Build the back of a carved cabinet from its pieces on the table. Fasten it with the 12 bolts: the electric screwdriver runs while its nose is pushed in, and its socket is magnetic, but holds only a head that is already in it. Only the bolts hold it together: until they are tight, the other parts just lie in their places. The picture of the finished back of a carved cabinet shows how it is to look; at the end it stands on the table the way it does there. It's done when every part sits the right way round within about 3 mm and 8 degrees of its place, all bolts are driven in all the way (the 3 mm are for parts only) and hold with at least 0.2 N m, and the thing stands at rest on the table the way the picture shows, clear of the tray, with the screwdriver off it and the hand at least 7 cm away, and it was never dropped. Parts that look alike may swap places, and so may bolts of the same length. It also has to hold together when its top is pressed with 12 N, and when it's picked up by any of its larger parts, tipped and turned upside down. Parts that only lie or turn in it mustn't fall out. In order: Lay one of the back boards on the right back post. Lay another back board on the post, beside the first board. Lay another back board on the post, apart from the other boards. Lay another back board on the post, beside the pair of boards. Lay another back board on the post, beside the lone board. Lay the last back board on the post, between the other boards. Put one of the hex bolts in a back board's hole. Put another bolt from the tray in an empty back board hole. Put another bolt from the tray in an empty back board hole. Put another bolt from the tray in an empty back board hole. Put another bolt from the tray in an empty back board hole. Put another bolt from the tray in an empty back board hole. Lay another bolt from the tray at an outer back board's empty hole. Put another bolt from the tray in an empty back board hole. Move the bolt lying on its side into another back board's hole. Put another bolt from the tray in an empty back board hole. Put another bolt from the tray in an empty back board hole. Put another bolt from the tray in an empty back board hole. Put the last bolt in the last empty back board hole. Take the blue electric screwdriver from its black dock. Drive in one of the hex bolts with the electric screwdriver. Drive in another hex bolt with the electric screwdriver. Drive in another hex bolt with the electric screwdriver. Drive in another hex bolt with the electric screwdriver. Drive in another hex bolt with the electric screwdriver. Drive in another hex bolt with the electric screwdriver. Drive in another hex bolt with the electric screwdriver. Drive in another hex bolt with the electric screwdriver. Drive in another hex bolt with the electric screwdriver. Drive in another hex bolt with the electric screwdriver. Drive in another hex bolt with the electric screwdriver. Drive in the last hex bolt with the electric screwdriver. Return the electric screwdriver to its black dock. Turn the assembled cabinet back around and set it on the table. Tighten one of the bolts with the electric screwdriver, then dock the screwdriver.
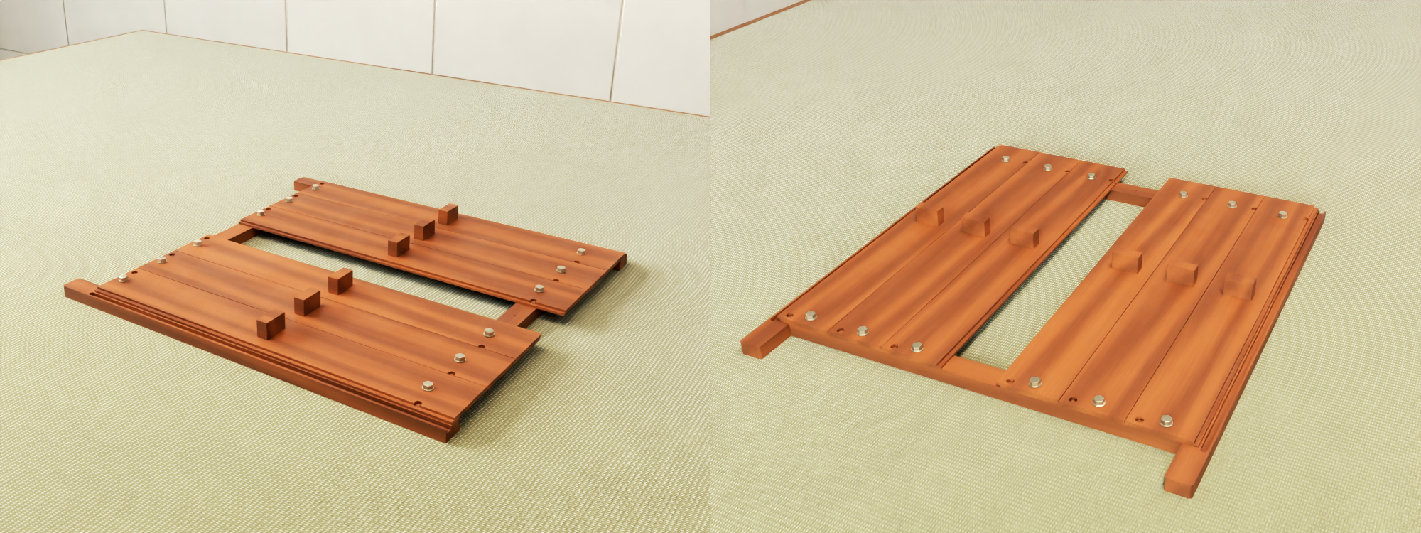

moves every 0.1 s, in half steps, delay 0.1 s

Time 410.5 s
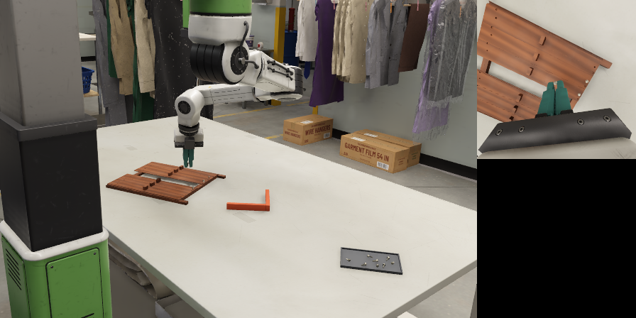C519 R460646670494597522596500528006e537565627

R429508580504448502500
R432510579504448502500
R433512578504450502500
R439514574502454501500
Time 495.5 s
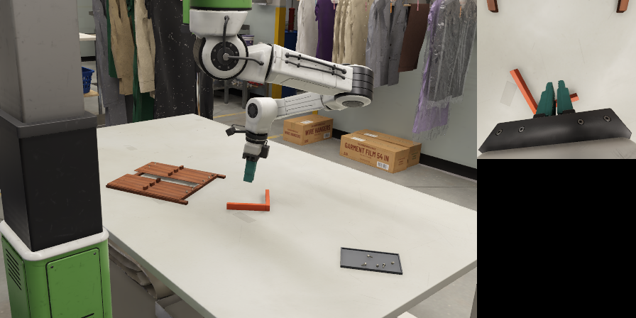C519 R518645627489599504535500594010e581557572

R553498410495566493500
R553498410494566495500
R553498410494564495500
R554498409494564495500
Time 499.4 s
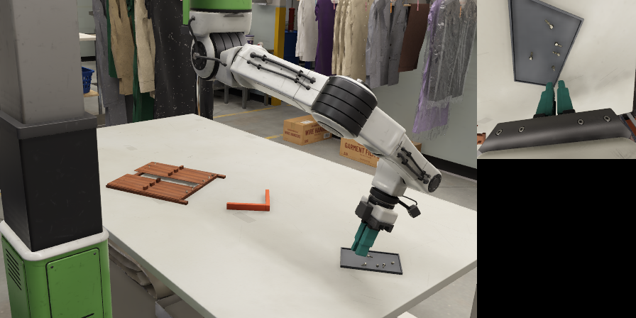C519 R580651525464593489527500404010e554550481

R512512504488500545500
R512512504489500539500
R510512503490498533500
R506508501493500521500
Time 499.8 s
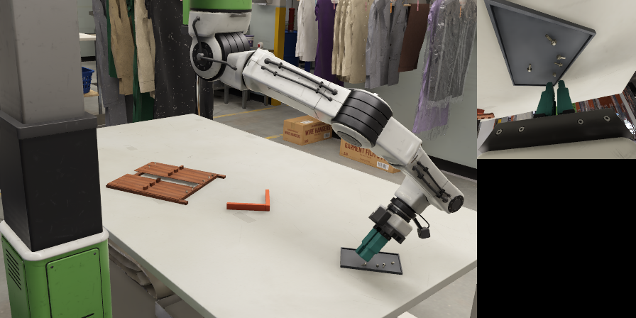C519 R583654526434573482527500404010e568562501

R502506501496500512500
R499506497
R498506499
R500506500
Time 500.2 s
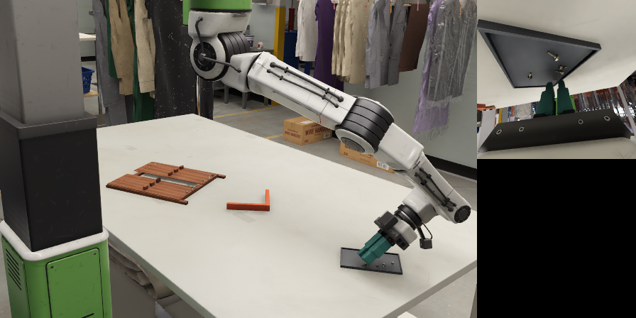C519 R583655526428567480527500404010e570565504

R500506500
R500506500
R500504500
hold
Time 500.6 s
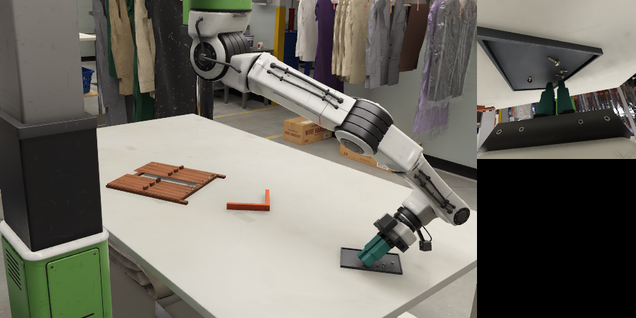C519 R583657526428567480528500404010e570566505

R500502500
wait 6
R500500500500500500500
hold
R500500500500500500490
hold
hold
hold
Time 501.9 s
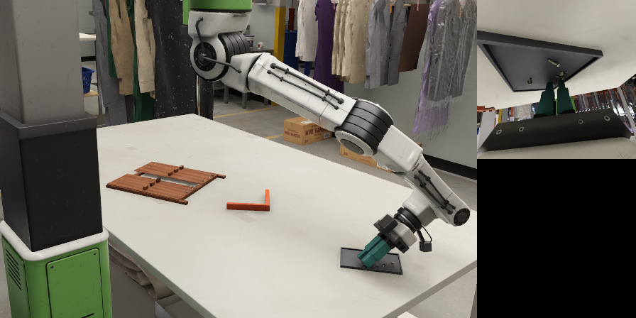C519 R583657526428567479528500404010e570566505

hold
hold
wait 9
R499494502
R499488502
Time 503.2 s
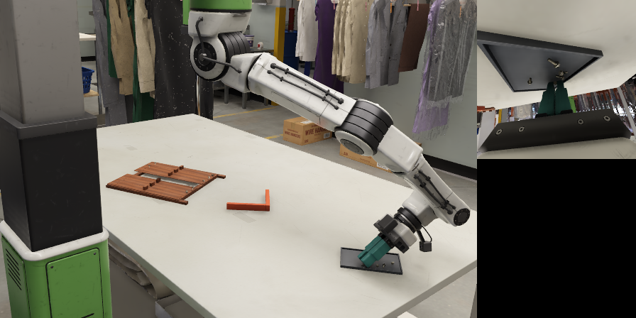C519 R583657526428567479528500404006e570566505

R497476501502498496500
R495468502504496488500
R489466508508490475500
R483470516513482466500
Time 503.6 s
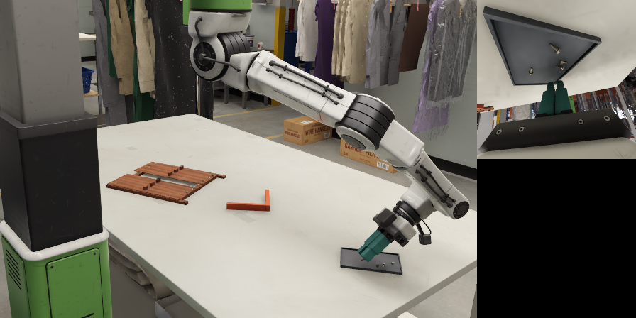C519 R583653526432570479529500404006e569561501

R472476524519472460500e462446435
R464480531522462457500
R453484539524454463500
R445486546523448469500
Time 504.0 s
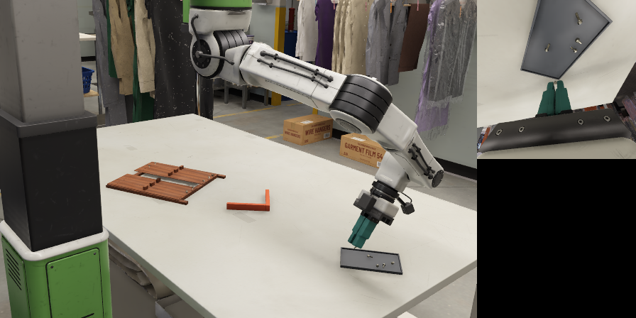C519 R576647532464591478552500415006e560547486

R441488548522444475500
R440490550523442482500
R438492554521440486500e497496496
R435494556519438490500
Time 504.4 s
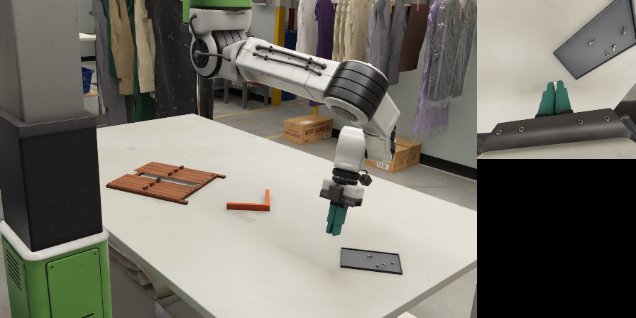C519 R565645541486598483580501439006e558543483

R432496557520436492500
R432496557518434496500
R435496556517434498500
R437496555515434501500
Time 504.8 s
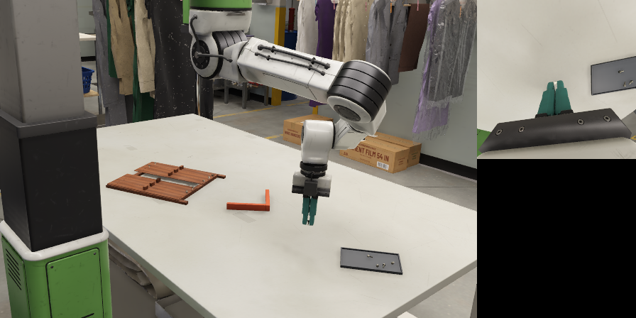C519 R549644555499600495599500490006e563544488

R435496556514434503500
R432496557514434503500
R433496555512434504500
R434498554511434506500e545524578
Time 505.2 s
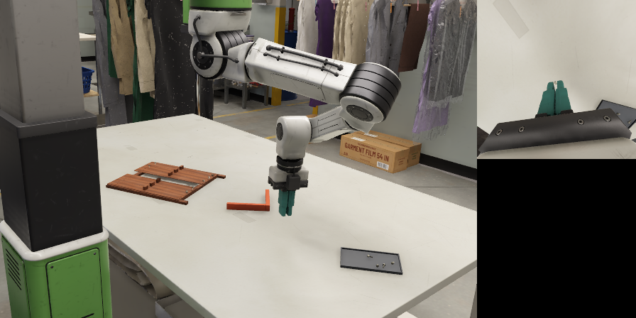C519 R537643566498600505594500533006e569546497

R433500555508434506500
R432500557507434508500
R432502557505432507500
R430504556505432507500
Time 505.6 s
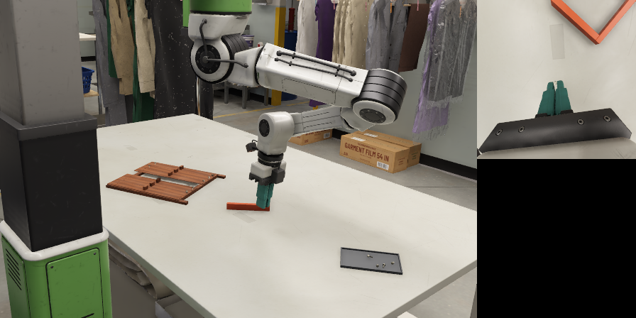C519 R522643578490599508566501575006e580552517

R430504556503432506500
R430502556503432506500e507522643
R433502555501432507500
R433504555501434507500
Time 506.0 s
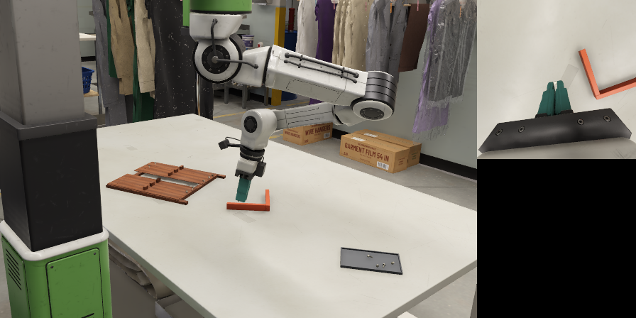C519 R505644592481598502514500599006e584558556

R432504557502434505500
R432500557500436504500
R432502557498434504500e447506632
R433504560498434504500
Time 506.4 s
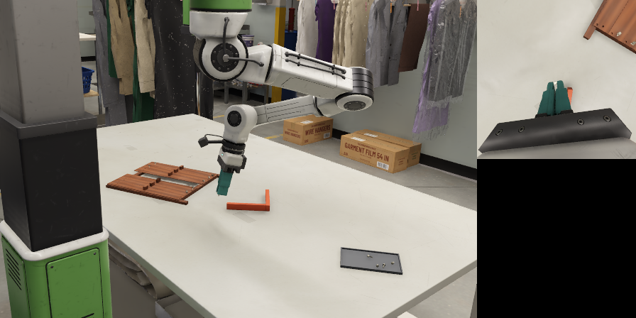C519 R490645604479597492465500594006e575559587

R433506560498434504500
R431510559498434504500
R434514558501432503500
R435518556501434503500
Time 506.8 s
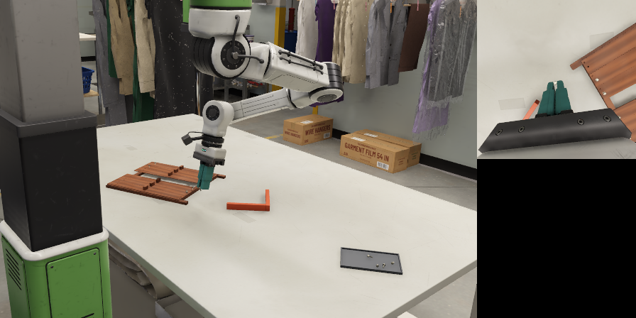C519 R477646615483597481428501570006e562560607

R441522548499442502500
R453520539500454500500
R470516527500468500500
R483510516500480500500
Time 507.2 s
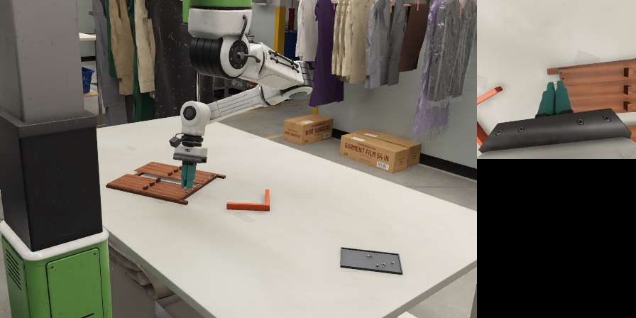C519 R465650626491596475406500533006e544562623

R492506507
hold
hold
R501498498
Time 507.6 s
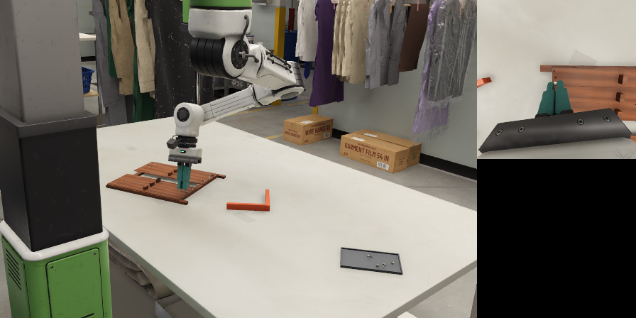C519 R463652628493596474403500525006e540563625

hold
hold
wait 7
R498502499e504510497
R497504496
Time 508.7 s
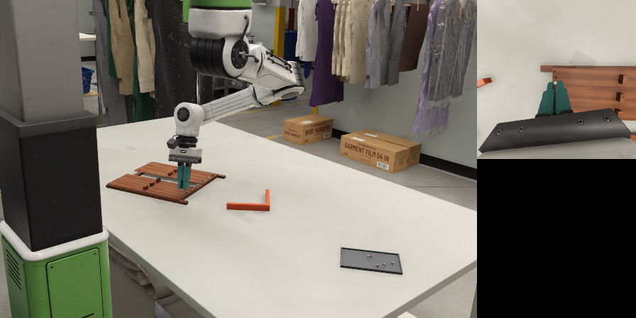C519 R463652628493596474403500525006e540563625

R497506492
R497508492
R496510491
R496508495
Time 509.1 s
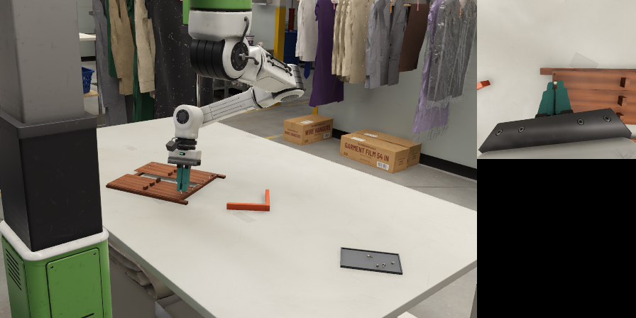C519 R462654626493596474403500525006e540565625

R498506499
hold
R502502501
hold
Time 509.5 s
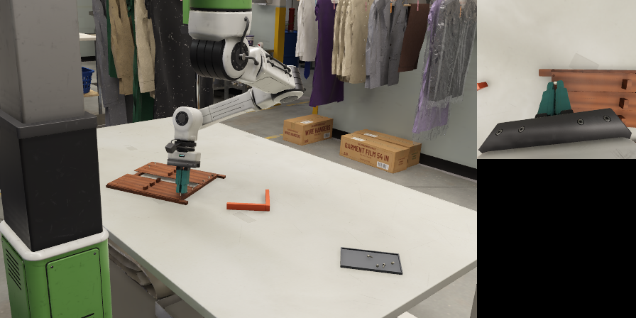C519 R462655626493596474403500525006e540566625

R501502498
R501502498
R500504500
hold
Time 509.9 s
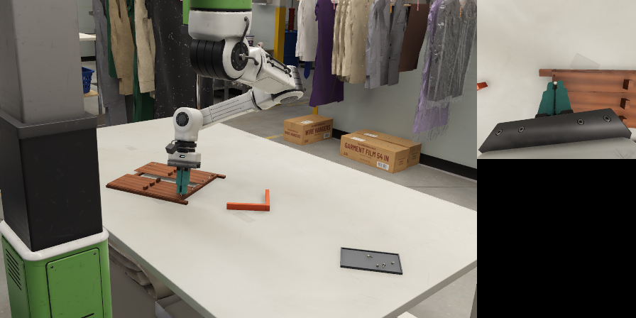C519 R462656626493596474403500525006e540566624

R500502500
hold
R500502500
R500502500
hold
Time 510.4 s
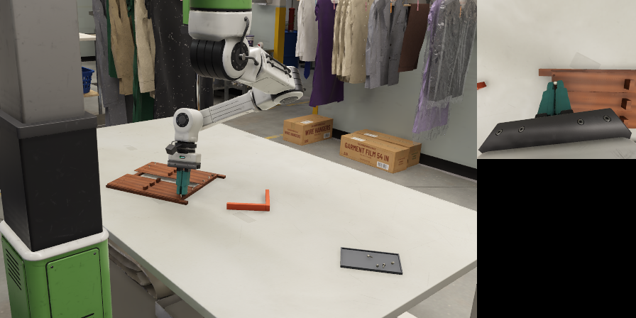C519 R462656626493596474403500525006e540566624

R500504500
hold
hold
hold
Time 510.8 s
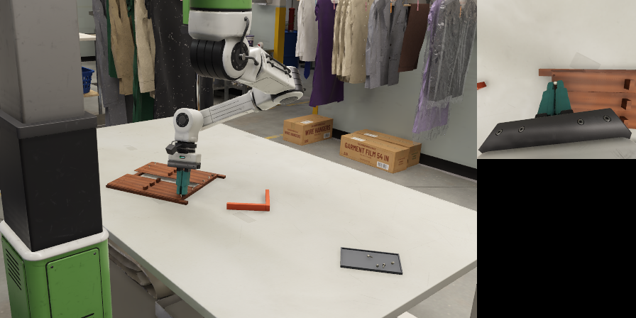C519 R462656626493596474403500525006e540566624

hold
hold
hold
hold
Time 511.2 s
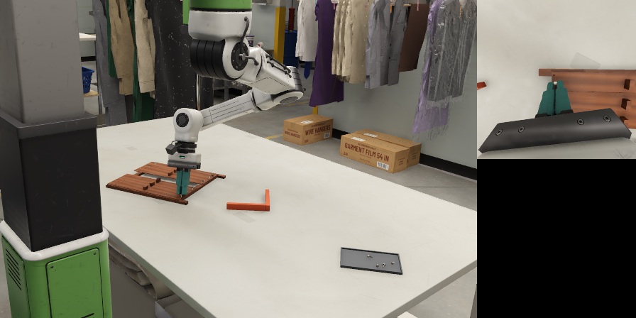C519 R462656626493596474403500525006e540566624

hold
hold
R499502497
hold
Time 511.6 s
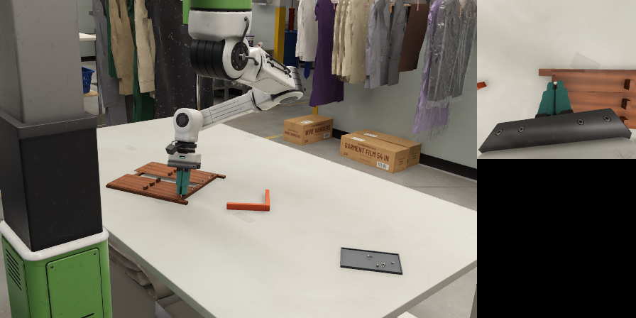C519 R462656626493596474403500525006e539566624

hold
R499502497
hold
hold
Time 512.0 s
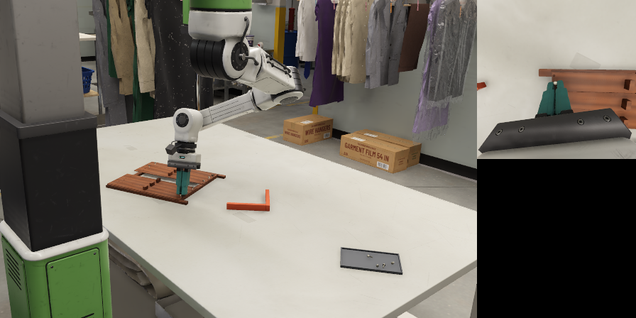C519 R462656626493596474403500525006e540566624

R498502499
R500502500
hold
hold
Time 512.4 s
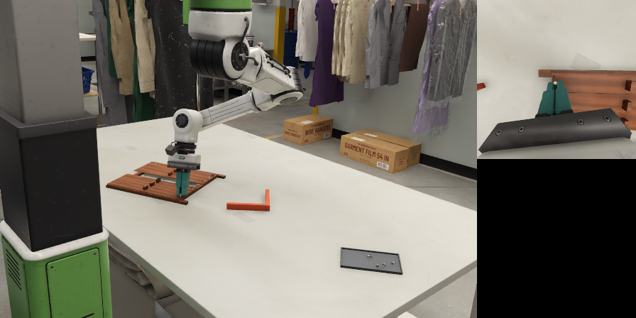C519 R462657626493596474403500525006e539566624

hold
hold
hold
hold
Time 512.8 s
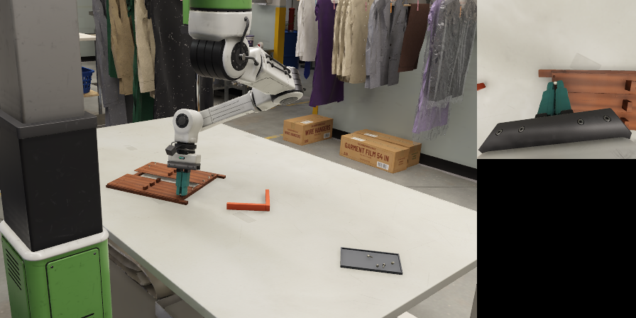C519 R462657626493596474403500525006e539566624

hold
hold
hold
hold
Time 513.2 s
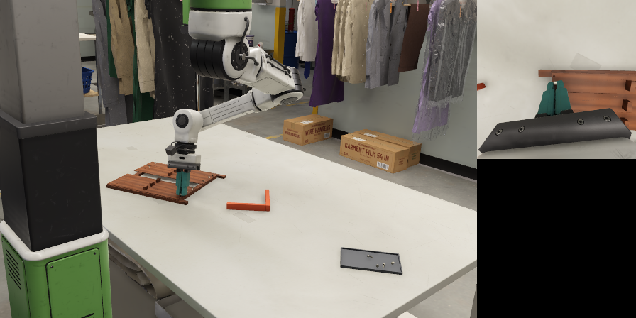C519 R462657626493596474403500525006e539566624

hold
hold
hold
hold
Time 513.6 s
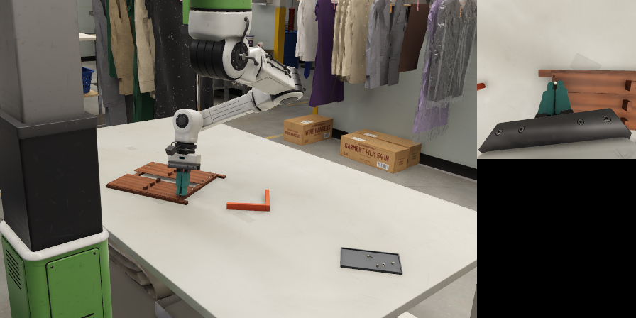C519 R462657626493596474403500525006e539566624

hold
hold
hold
hold
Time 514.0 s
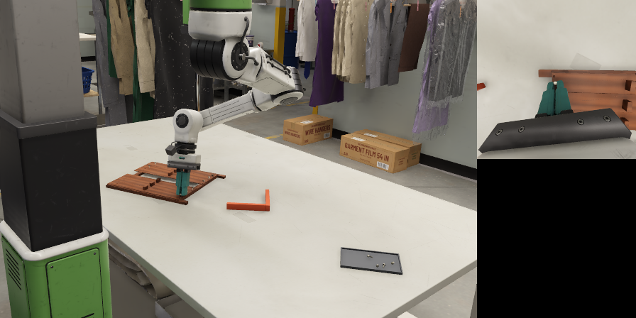C519 R462657626493596474403500525006e539566624

hold
hold
hold
R500502500500500500515
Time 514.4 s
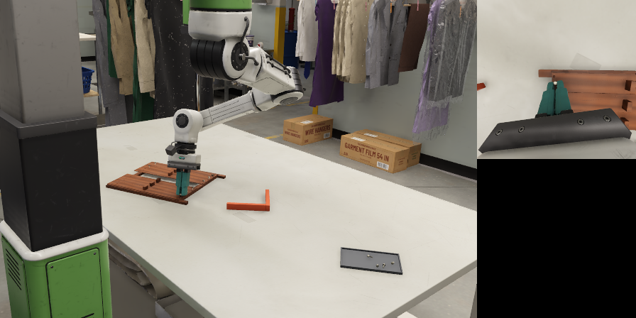C519 R462657626493596474403500525006e539566624

R500502500500500500504
hold
hold
hold
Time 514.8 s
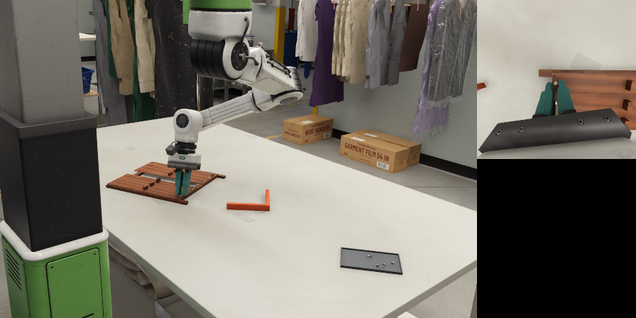C519 R462657626493596474403500525010e539566624

hold
R498498499
R498494499
R500484500502500501500
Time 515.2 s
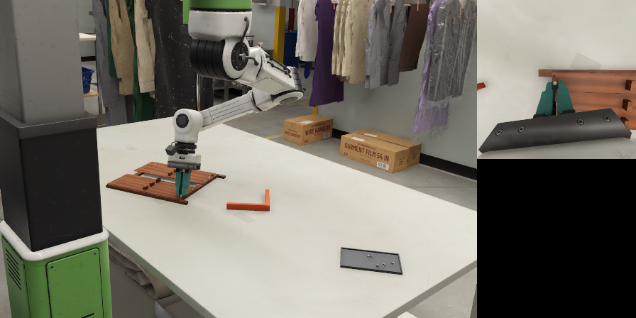C519 R462656626493596474403500525010e539566625

R503472504504502500500
R509460514508508497500
R515454528514516494500
R526454545517526493500
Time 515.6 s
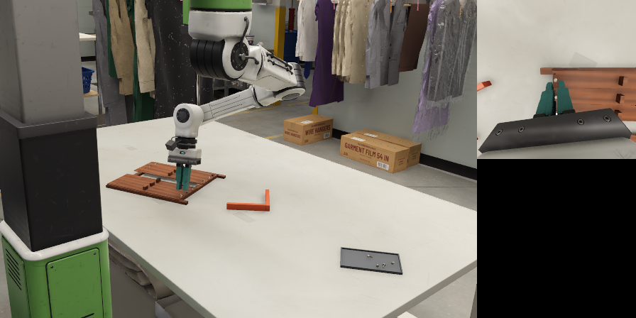C519 R463651627493597478404500527010e541562625

R538458565518538491500
R546464580518546491500
R551476585514550491500
R552484586510550494500
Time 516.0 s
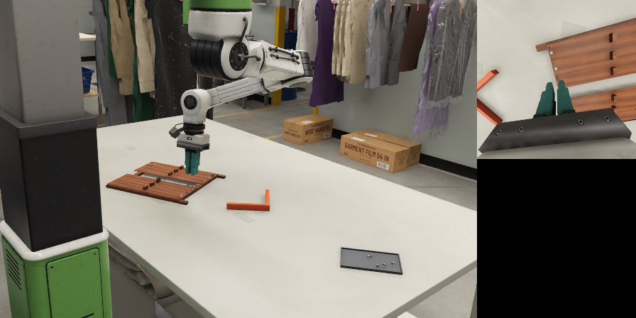C519 R470642640496600492414500551010e547553624

R551490588507552495500
R550494587505552496500
R550498582502550496500
R546500576502546496500
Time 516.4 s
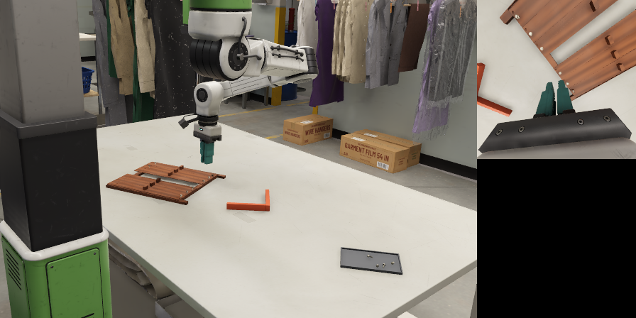C519 R481640660498600499440500580010e549551623

R541504569503542499500
R530506554503532499500
R522506536501520498500
R510504521501510498500
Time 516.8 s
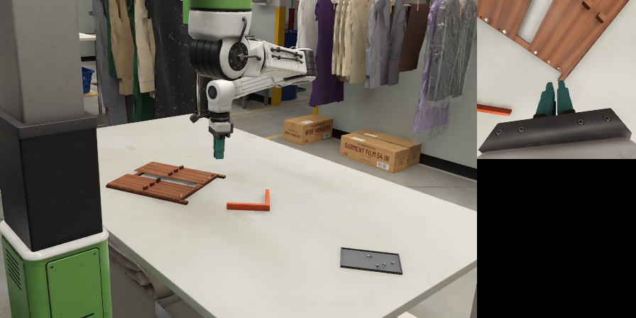C519 R491641675500600500469500595010e548552623

hold
hold
hold
hold
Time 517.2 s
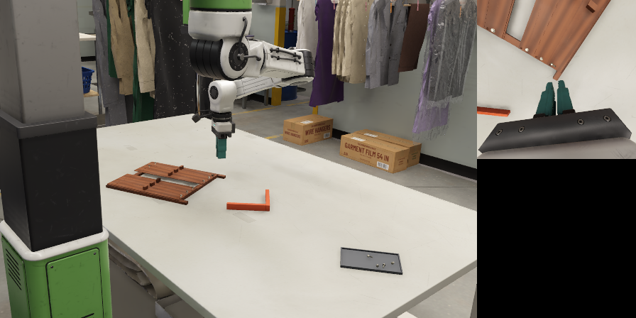C519 R492641677500600500472500596010e547553624

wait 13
R500494500
R500482500
R500466500e502472496
R500456500e499458497
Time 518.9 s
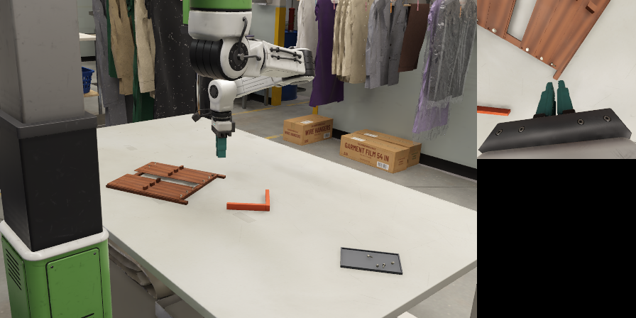C519 R492640677500600500472500596010e548552624

R500456500e497456496
R501470498
R500486500e499484497
hold
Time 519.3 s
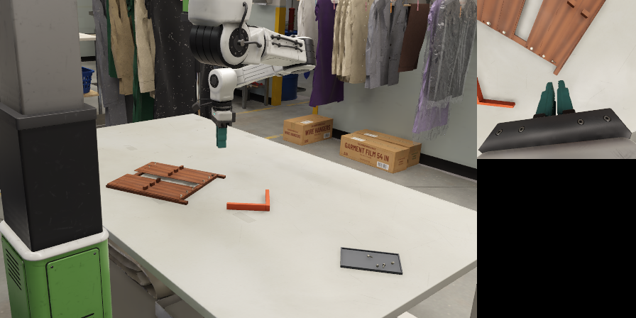C519 R492631677500600500472500596010e548544623

hold
hold
hold
hold
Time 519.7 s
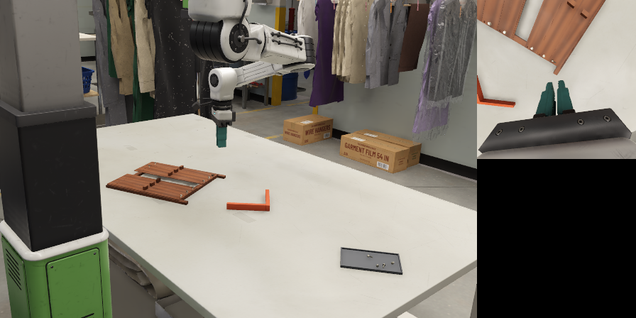C519 R492631677500600500472500596010e547543623

hold
R498500499500496500500
R497502501501488498500
R496508503503478495500
R495514504504468493500
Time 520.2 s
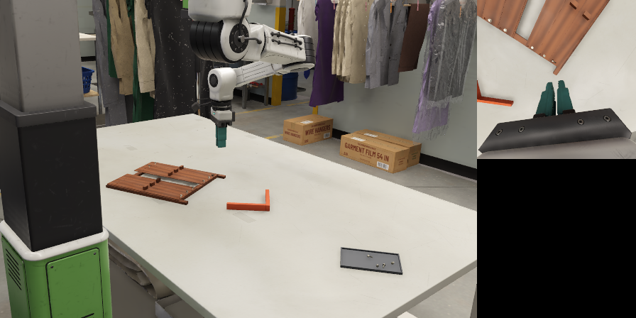C519 R491631677501600501466500594010e547543624

R493522505505458491500
R490528506506450489500
R489536503507448490500
R492540503509450491500
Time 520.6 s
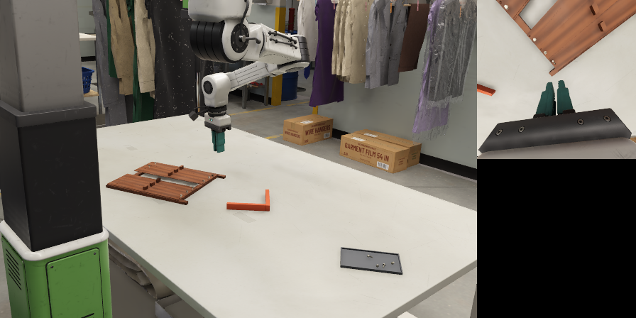C519 R490637678507600506437500578010e543543626

R495540502508458493500
R496534503505470494500
R499526502504480497500
R497516501503488499500
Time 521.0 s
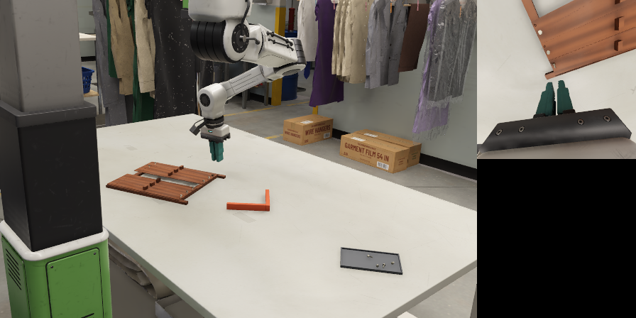C519 R488646679509599513417500556010e540546627

hold
hold
hold
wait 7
R500500500501500498500
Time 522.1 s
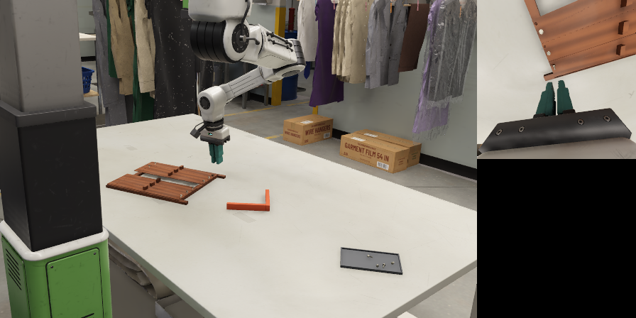C519 R488646679509599514416500554010e540547627

R498502499506500497500
R497506496513500493500
R497510494521500486500
R496512491529500479500
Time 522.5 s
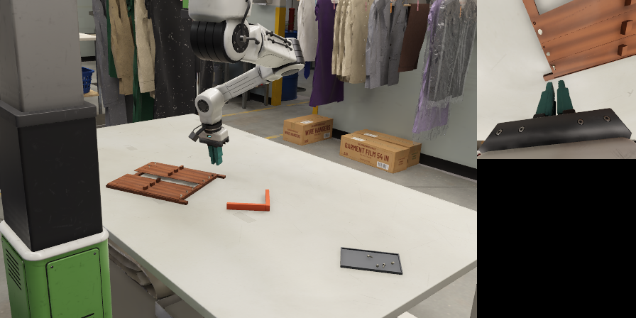C519 R488648678513597521416499554010e539546628

R494512490537500476500
R494512490541500474500
R492512489541500474500
R492510489537500476500
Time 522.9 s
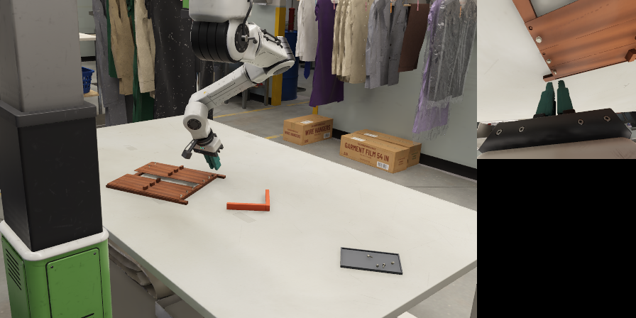C519 R487650676529584546416500554010e532546632

R493508492531500480500
R494508495522500484500
R497508496514502491500
R499506497506500497500
